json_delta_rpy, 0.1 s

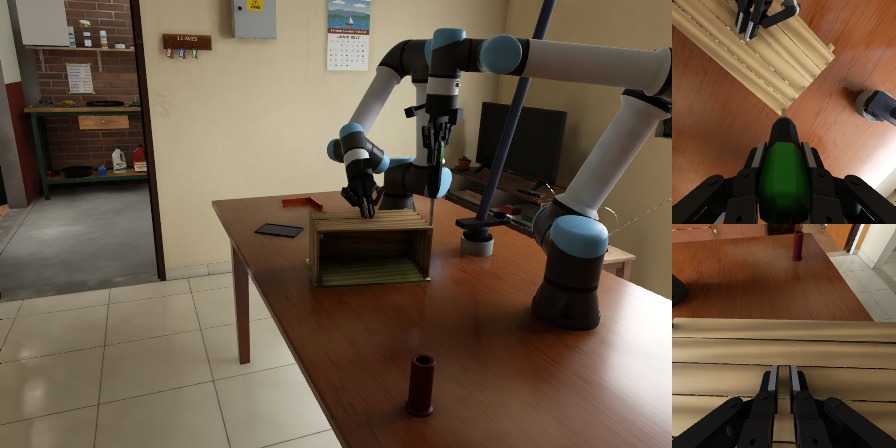R 404 23 182, 13 76 -64, 98 -17 0, 10. L 271 132 348, 1 -3 -100, -86 -50 1, 33. Camera 963 1176 561, -36 -88 -31, -93 37 2

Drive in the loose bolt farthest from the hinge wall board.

{"left": {"position": {"x": 0.0, "y": -0.1, "z": 2.0}, "grip": 0.29}}
